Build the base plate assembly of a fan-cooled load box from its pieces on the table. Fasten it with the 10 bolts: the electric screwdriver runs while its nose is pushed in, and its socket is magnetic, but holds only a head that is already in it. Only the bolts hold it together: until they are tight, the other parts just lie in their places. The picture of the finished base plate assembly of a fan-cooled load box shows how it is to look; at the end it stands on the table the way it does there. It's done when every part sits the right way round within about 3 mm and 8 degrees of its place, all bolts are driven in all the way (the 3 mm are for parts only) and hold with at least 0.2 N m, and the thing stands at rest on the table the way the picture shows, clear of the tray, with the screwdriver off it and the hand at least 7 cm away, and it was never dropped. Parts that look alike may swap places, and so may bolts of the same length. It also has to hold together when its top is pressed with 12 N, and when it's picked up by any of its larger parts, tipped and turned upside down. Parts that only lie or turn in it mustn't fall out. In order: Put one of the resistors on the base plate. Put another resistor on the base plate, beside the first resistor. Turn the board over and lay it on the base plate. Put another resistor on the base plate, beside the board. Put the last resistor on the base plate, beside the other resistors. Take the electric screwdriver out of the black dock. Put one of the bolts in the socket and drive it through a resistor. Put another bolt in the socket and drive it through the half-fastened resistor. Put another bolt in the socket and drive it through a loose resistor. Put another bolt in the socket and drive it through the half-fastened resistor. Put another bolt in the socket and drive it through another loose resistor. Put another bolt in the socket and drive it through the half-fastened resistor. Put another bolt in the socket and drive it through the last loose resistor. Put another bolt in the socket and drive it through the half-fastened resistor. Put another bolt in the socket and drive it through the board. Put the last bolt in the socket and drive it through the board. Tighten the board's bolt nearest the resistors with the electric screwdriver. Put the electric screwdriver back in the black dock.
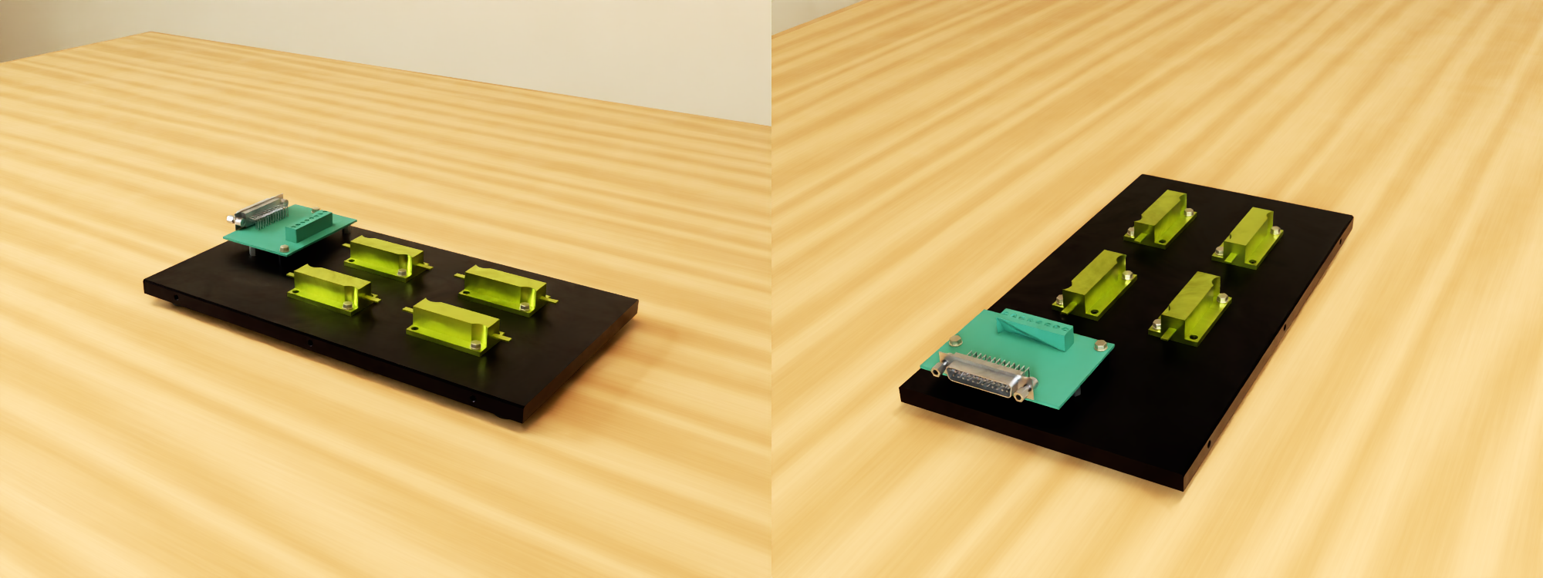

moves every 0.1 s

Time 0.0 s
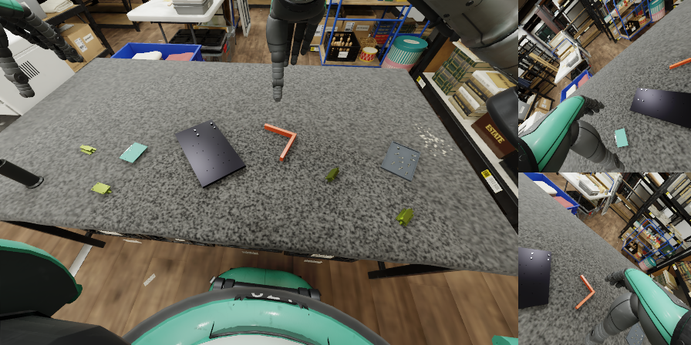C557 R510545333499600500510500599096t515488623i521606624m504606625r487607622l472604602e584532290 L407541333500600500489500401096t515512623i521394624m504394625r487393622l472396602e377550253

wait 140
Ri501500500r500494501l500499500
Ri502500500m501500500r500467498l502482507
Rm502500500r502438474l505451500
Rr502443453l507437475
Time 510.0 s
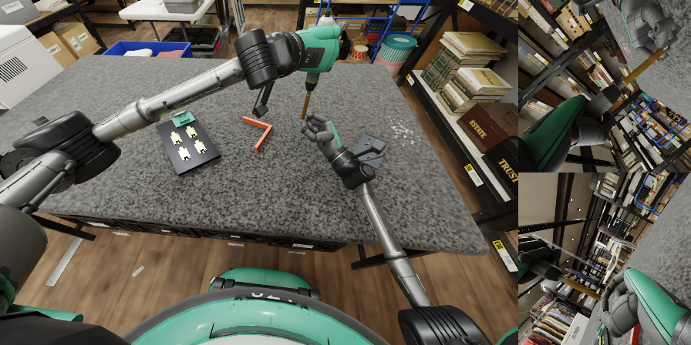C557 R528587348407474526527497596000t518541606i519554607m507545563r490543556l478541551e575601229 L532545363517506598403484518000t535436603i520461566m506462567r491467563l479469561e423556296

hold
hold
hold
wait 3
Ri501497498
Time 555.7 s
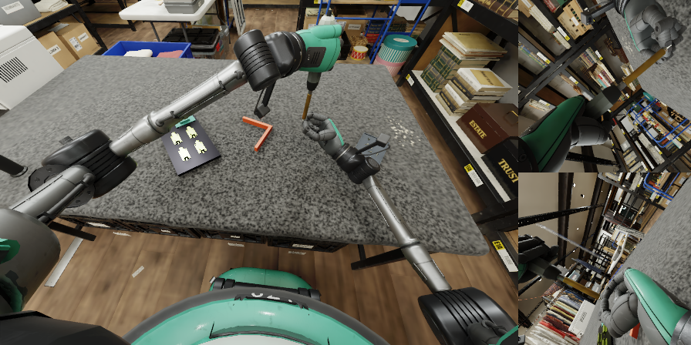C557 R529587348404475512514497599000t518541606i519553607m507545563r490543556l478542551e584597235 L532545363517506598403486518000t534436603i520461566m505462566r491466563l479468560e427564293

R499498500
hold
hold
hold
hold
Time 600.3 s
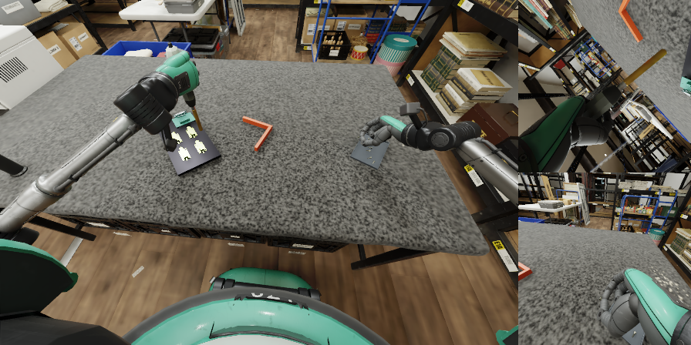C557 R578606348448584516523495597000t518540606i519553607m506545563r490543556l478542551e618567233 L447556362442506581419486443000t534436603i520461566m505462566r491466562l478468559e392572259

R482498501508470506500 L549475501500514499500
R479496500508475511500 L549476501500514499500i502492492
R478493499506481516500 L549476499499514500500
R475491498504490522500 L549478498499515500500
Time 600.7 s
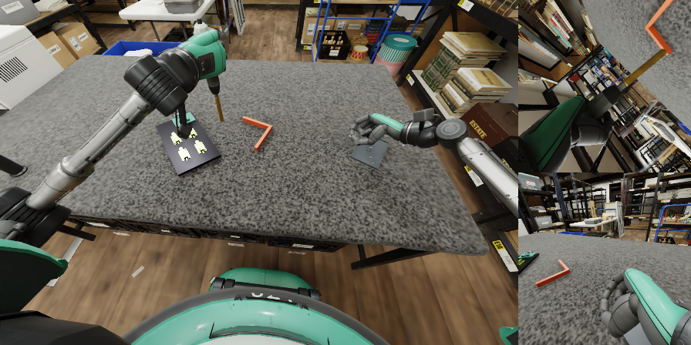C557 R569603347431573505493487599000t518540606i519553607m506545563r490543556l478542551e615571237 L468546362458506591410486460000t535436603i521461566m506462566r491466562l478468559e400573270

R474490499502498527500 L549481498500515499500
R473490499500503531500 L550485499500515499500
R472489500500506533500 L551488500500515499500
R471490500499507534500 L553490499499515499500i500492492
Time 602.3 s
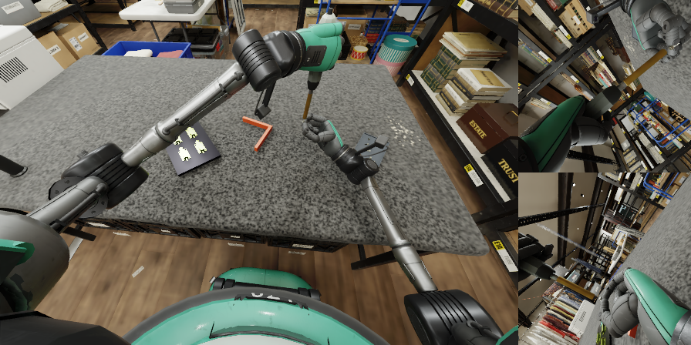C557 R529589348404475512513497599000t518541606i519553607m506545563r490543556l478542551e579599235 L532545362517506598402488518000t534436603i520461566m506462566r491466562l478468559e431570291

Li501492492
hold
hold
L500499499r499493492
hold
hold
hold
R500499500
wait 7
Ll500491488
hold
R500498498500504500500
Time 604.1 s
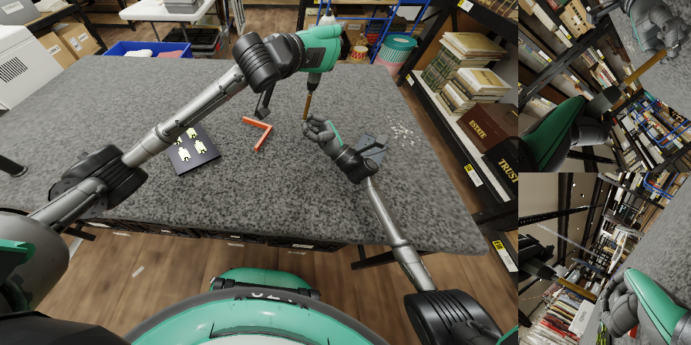C557 R529589348404474512513497599000t518541606i519553607m506545563r490543556l478542551e578599235 L532545362517506598402488518000t534436603i520461566m506462566r491466562l478468559e430570291

R499496496500511500500
R499495495500513500500 Li502492492
R500495496500509500500
R501496498
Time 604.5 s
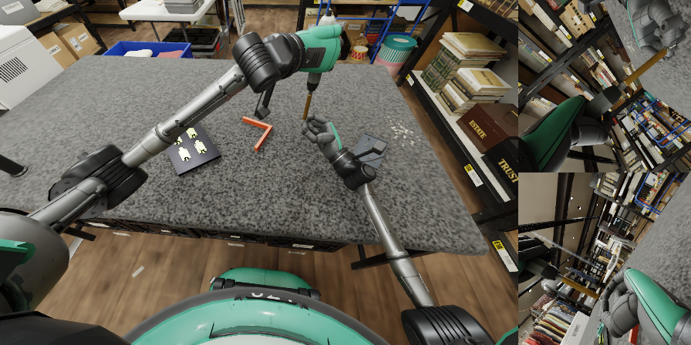C557 R529588347407475525527497596000t518541606i519553607m506545563r490543556l478542551e576601229 L532545362517506598402488518000t535436603i521461566m506462566r491466562l478468559e430570291

L500499500499500501500
R500499500i501496498 Li501492492
hold
Lm500493492
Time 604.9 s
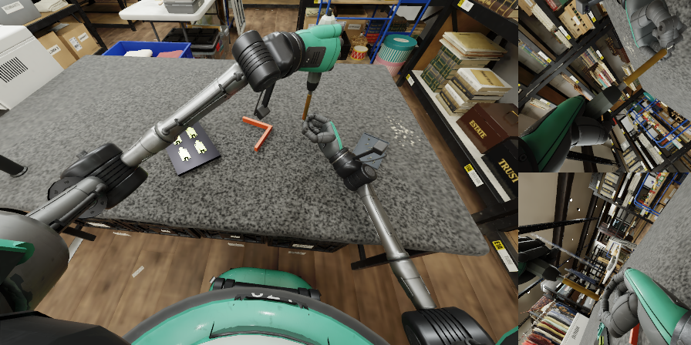C557 R529587347407475526527497596000t518541606i520553607m506545563r490543556l478542551e576601228 L532545362517506598402487518000t535436603i521461566m506462566r491466562l478468559e430570291

R500499499 Li500492492
Ll499491488
hold
hold
Ri500497498
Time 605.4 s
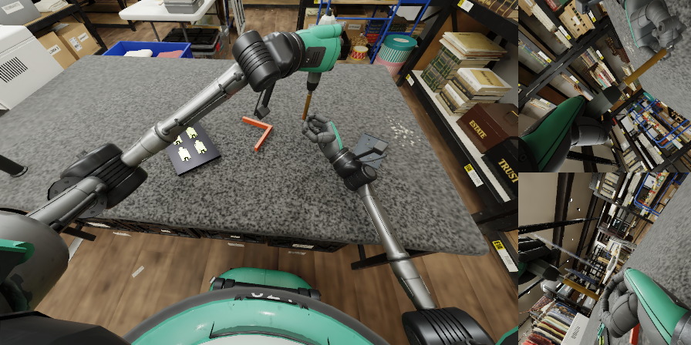C557 R529587347407474526527497596000t518541606i520552607m506545563r490543556l478542551e576601228 L532545362517506598402487518000t534436603i520461566m506462566r491466562l478468559e430570291

R500498499
Rt501504498
hold
Lm499493493
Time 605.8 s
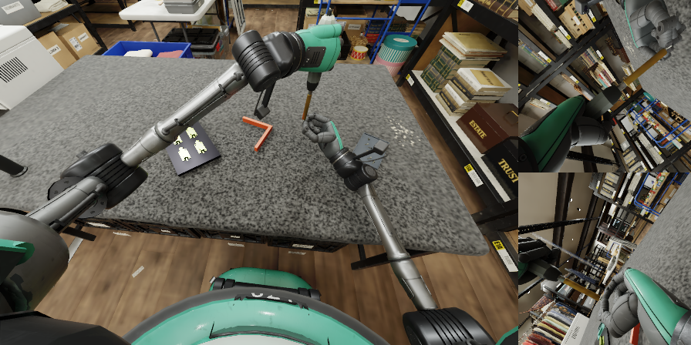C557 R529587347407475526527497596000t518541606i519553607m506545563r490543556l478542551e576601228 L532545362517507598402487518000t534436603i520461566m506462566r491466562l478468559e430570291

L500500499500500500500r499493491
hold
hold
L500499500m500493493
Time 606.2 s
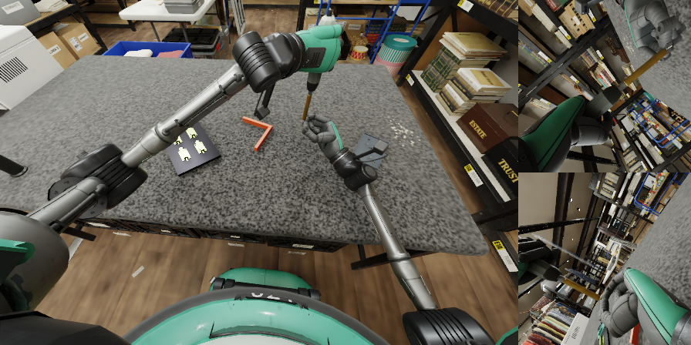C557 R529587347407475526527497596000t518541606i519553607m506545563r490543556l478542551e576601228 L532545362517506598402487518000t534436603i520461566m505462566r490466562l478468559e430570291

hold
Lr499493492
R500499501
R499500501
R498500500500501500500 Li501492492
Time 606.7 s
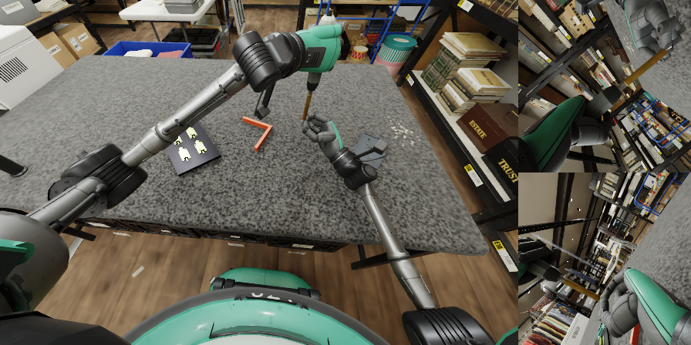C557 R529587347407474526527497596000t518541606i519553607m506545563r490543556l478542551e576601228 L532545362517506598402487518000t534436603i520461566m505462566r490466562l478468559e430570291

R498500499500502500500
R499499498500503500500
R500499498t500504498
R501499498500502500500 Lm501493493
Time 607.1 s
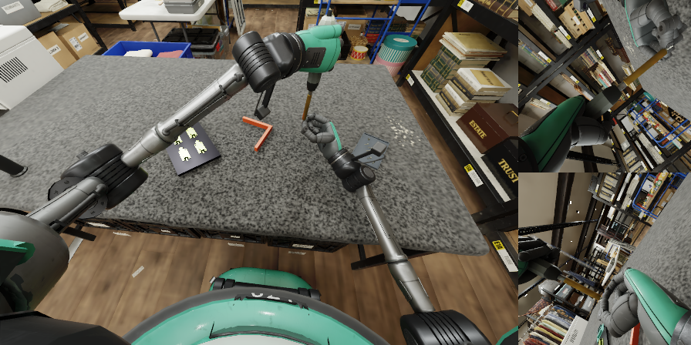C557 R529587347408475528530497595000t518541606i519553607m506545563r490543556l478542551e575601227 L532545362517506598402487518000t534436603i520461566m505462566r490466562l478468559e430570291

R502499500500503500500
R501499500500503500500
R500499501500502500500i501496498
R500499501500502500500
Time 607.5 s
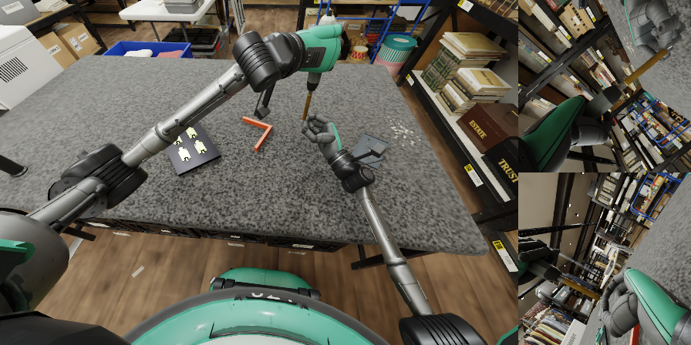C557 R529587347409475532533497594000t518541606i519553607m506545563r490543556l478542551e574602226 L532545362517506598402487518000t534436603i520461566m506462566r490466562l478468559e430570291

R499499500500503500500
R499499499500503500500 Lm500493493
R498499499501502500500
R499499499501502500500 Lm499493493r500492492
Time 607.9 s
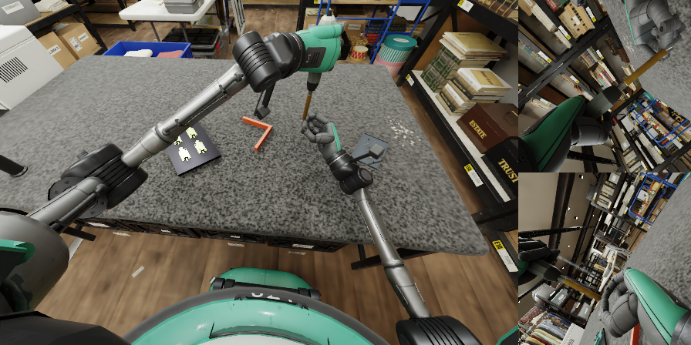C557 R529587348410475535537497593000t518541606i520553607m506545563r490543556l478542551e572602225 L532545362517506598402487518000t534436603i520461566m506462566r490466562l478468559e430570291

R500500499500503500500
R501500499500503500500 Li502492492
R500499499500502500500
hold
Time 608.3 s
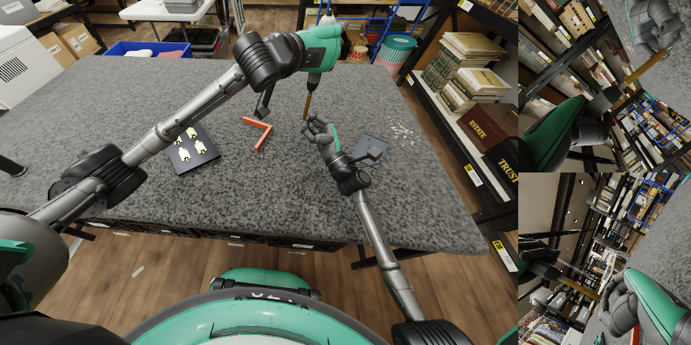C557 R529587347411474538540497592000t518541606i520553607m506545563r490543556l478542551e571603224 L532545362517506598402487518000t535436603i521461566m505462566r491466562l478468559e430570291

hold
R500502500 Li501492492
R500503500
hold
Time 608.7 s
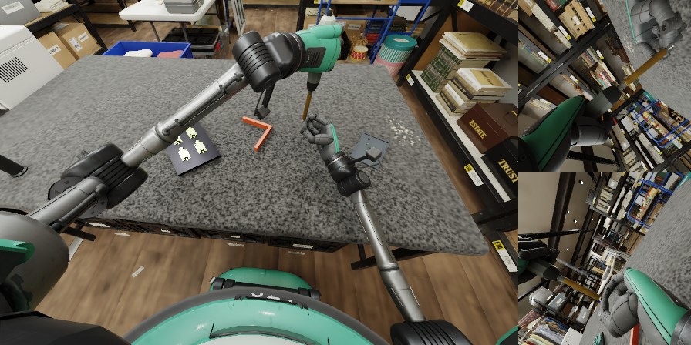C557 R529587348411474538540497592000t518541606i520553607m506545563r490543556l478542551e570603224 L532545362517506598402487518000t535436603i521461566m505462566r491466562l478468559e430570291

Li500492492
hold
Lr499493492l500491489
hold
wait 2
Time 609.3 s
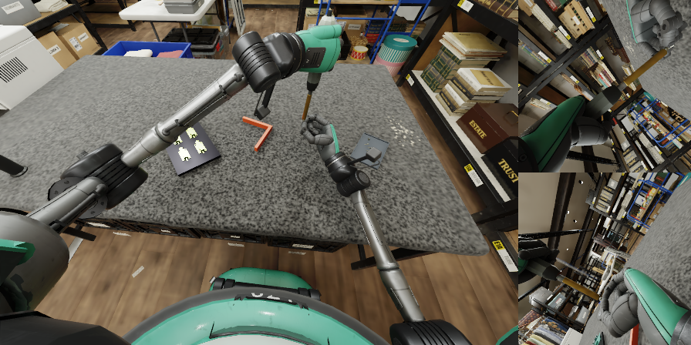C557 R529588347411474538540497592000t518541606i520553607m506545563r490543556l478542551e570603224 L532545362517506598402487518000t534436603i520461566m505462566r491466562l478468560e430570291

R500500499 Lm500493493
Ll499491488
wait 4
Rt501504498
R500500500 Lm501493493
R500501499
R500503499
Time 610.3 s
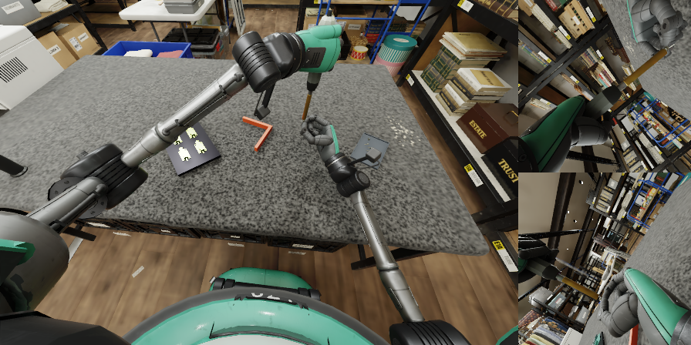C557 R529588347411474538540497592000t518541606i520553607m506545563r490543556l478542551e570603224 L532545362517506598402487518000t534436603i520461566m506462566r491466562l478468560e430570291

R499505499
R499505500 Li501492492
hold
Lm500493493
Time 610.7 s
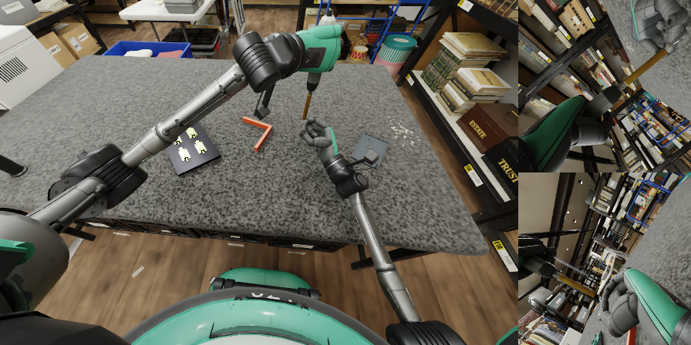C557 R529590347411474538540497592000t518541606i520553607m506545563r490543556l478542551e568603223 L532545362517506598402487518000t534436603i520461566m506462566r491466562l478468560e430570291

R500500500
Lm499493493
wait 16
Li502492491l499492487
hold
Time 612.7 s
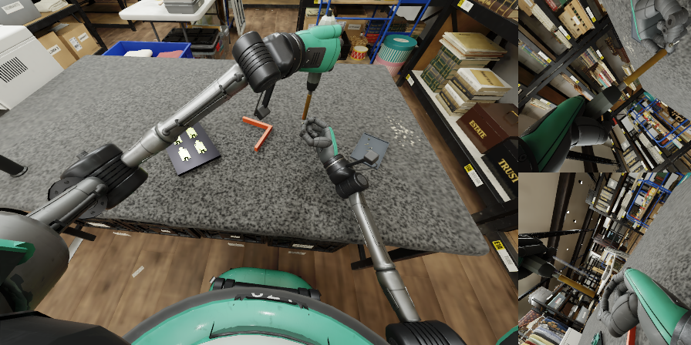C557 R529590347411474538540497592000t518541606i520553607m506545563r490543556l478542551e568603224 L532545362517506598402487518000t534436603i521461566m505462566r491466562l478468559e430570291

Lm500493493
hold
Li501492492
Ll500491488
hold
Li500492492
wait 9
Ll499491488
hold
hold
Li501492492
hold
hold
R500498500
R500495500500498500500
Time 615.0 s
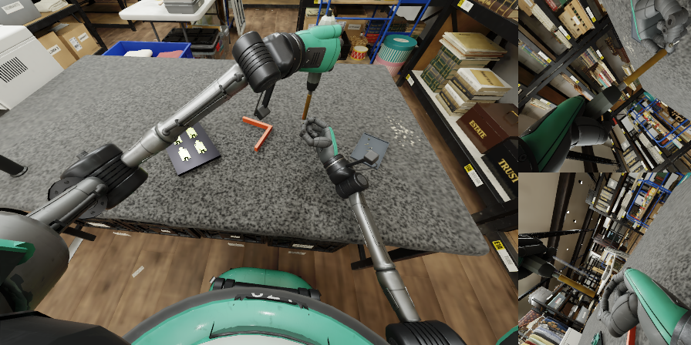C557 R529590347411474538540497592000t518541606i520553607m506545563r490543556l478542551e568603224 L532545362517506598402487518000t534436603i520461566m505462566r491466562l478468559e430570291

R501492500500497500500
R501493501500497500500
R500495501
hold
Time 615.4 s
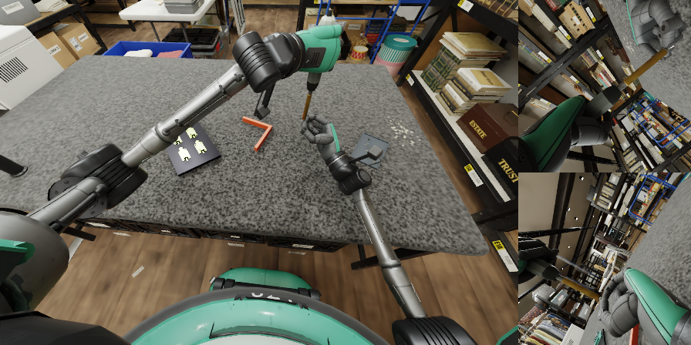C557 R529587348410474535537497593000t518541606i520553607m506545563r490543556l478542551e571602225 L532545362517506598402487518000t534436603i520461566m505462566r491466562l478468559e430570291

R500498499 Ll500491488
hold
hold
R500499500
Lm501493493r499493493
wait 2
R500499500
R500498500 Lm500493493
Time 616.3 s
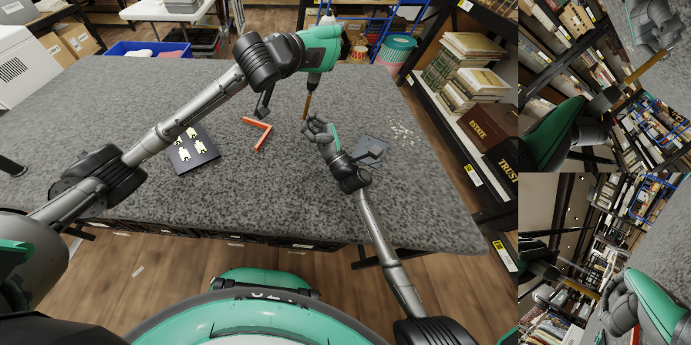C557 R529587348410474535537497593000t518541606i520553607m506545563r490543556l478542551e572602225 L532545362517506598402487518000t534436603i520461566m506462566r490466562l478468559e430570291

Lr499493492
Rt500503498i500497498 Lm499493493
Rm500500501r500500501l500499501
Rm500500502
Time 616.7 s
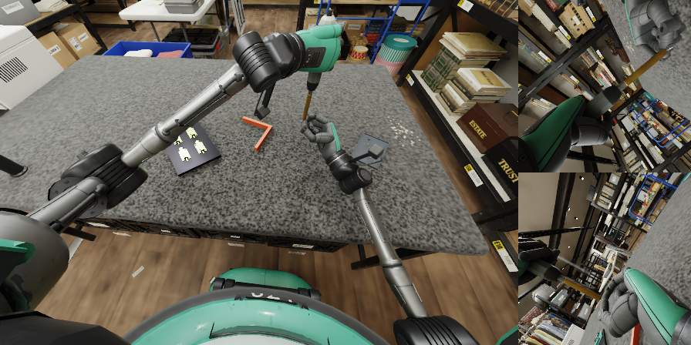C557 R529586348410474535537497593000t518541606i519553607m506545563r490543556l478542551e572602225 L532545362517506598402487518000t534436603i520461566m505462566r490466562l478468559e430570291

Rr500499502
Rl501500501
Rm500500501
R500499500
Ll499491489
R499498499500499500500
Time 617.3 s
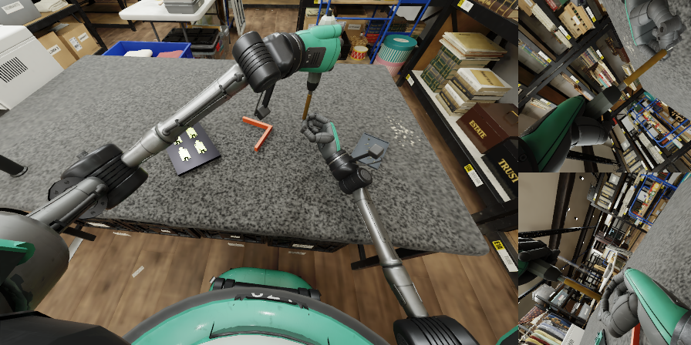C557 R529586348410474535537497593000t518541606i519552607m506544565r490542558l479541553e572602225 L532545362517506598402487518000t534436603i520461566m505462566r490466562l478468559e430570291

R499499498500498500500
R499499497500497500500
R500499498500497500500
hold
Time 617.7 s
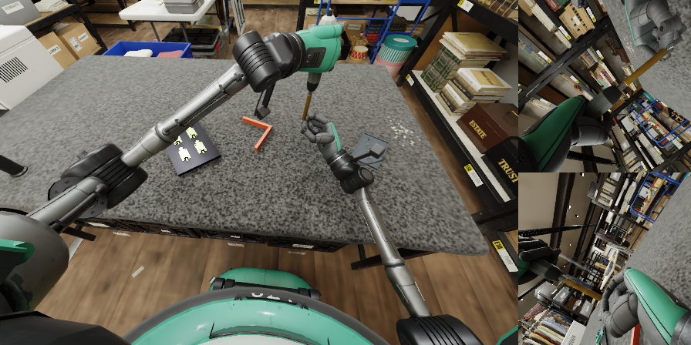C557 R529586347409474532534497594000t518541606i519553607m506544565r490542558l479541553e573602226 L532545362517507598402487518000t534436603i520461566m505462566r490466562l478468560e430570291

R501499500500498500500
R501499500500497500500
R501499501500497500500 Ll500492488
R500499501500498500500e506498505 Lr500493492
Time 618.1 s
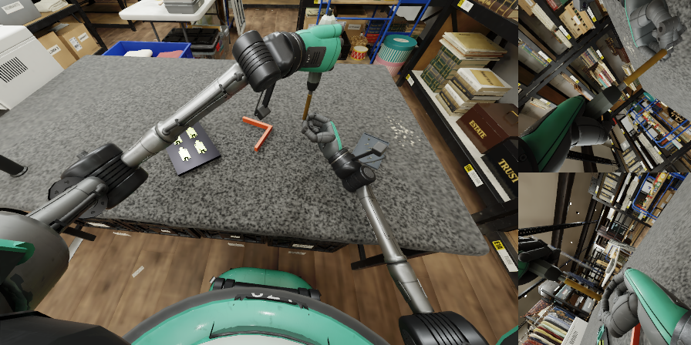C557 R529586347408474529531497595000t518541606i519553607m506544565r490542558l479541553e575601227 L532545362517507598402487518000t534436603i520461566m505462566r490466562l478468560e430570291

R499499501500498500500
R499499501500497500500
R499499500500497500500
R500499499
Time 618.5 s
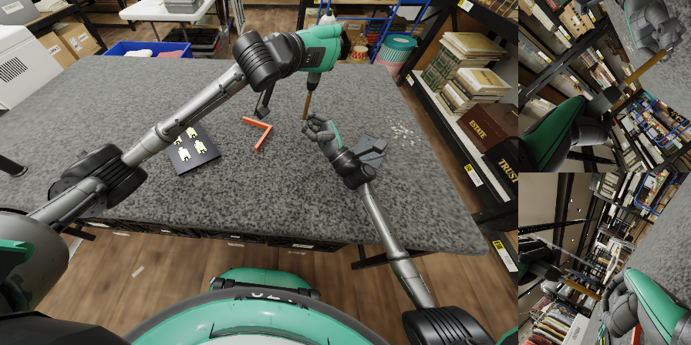C557 R529586347407474525527497596000t518541606i519553607m506544565r490542558l479541553e576601229 L532545362517506598402487518000t534436603i520461566m505462566r491466562l478468560e430570291

R501498499500498500500t501504498i501496498m500500499r499500499 Lm501493493
R501498499500497500500r499501499l500500499
Rm500501498r500501498
R500499500l500501498
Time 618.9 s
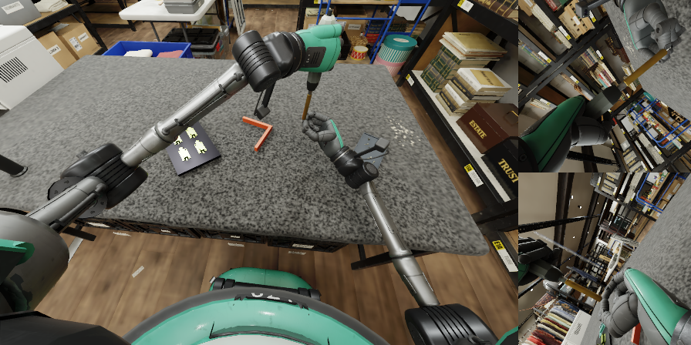C557 R529586347406474523524497597000t518541606i519553608m506545564r490543557l478541552e578600229 L532545362517506598403487518000t534436603i520461566m506462566r491466562l478468560e430570291

Lm500493493
R500501500
R500502500
R500502500 Lr499493491
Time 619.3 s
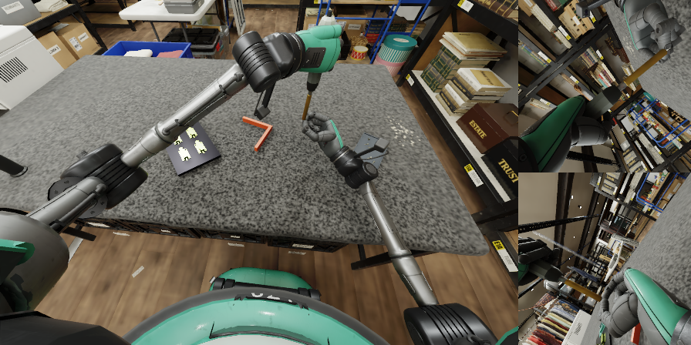C557 R529586347406474523524497597000t518541606i519553608m506545563r490543556l478542551e577600230 L532545362517506598403487518000t534436603i520461566m506462566r491466562l478468560e430570291

Lm499493493
hold
Ll499492487
hold
hold
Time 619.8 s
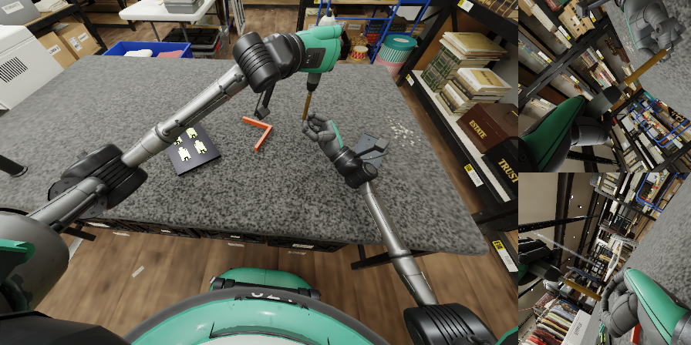C557 R529586347406474523524497597000t518541606i519553607m506545563r490543556l478542551e577600230 L532545362517506598402487518000t534436603i520461566m505462566r491466562l478468559e430570291

hold
Lr499493492
Ll500491488
hold
hold
hold
Lm500493493
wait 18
Lr500492493
Lm501493493
hold
hold
Lr499493492
Lm500493493
hold
Lm499493493
hold
hold
hold
hold
hold
hold
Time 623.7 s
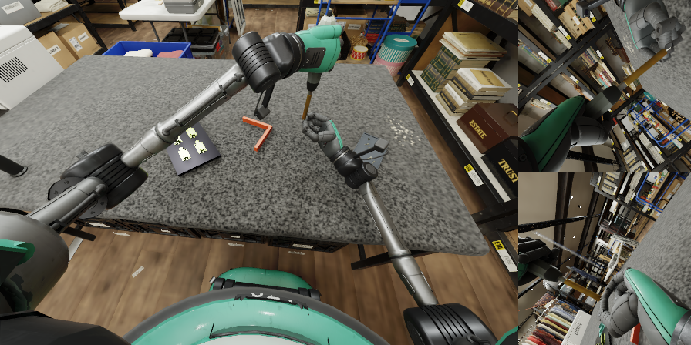C557 R529587347406474523524497597000t519541606i519553607m506545563r490543556l478542551e577600230 L532545362517506598402487518000t534436603i520461566m505462566r491466562l478468559e430570291

R500500499t500503499i500497498
Rt500501500i500499500
Rt500499500i500501500
Rt500498500i500502500
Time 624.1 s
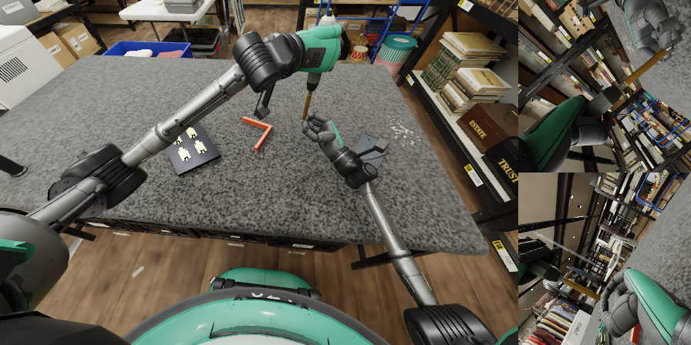C557 R529587347406474523524497597000t519540606i519553608m506545563r490543556l478542551e577600229 L532545362517506598403487518000t534436603i520461566m505462566r491466562l478468559e430570291

Rt500497500i500503500
hold
Ri500503500m500499505r500499502l500498504
Rt499499500m500500506r500498506l500499503
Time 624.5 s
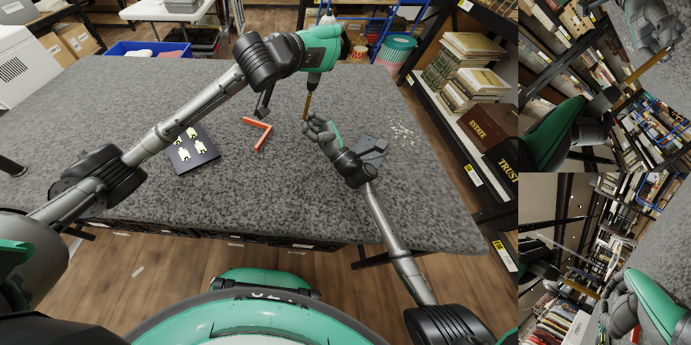C557 R529587347406474523524497597000t518538606i519556608m506545565r490542557l478541552e577600229 L532545362517506598402487518000t534436603i520461566m505462566r491466562l478468559e430570291

R500500500t499497500i499504500m500500506r500499504l501498506 Lr499493491
Rm500500506r500499503l500499503
R502500500m500499505r500500502l500500503 L499498499
R506500499m500500502l500500502 L498496499
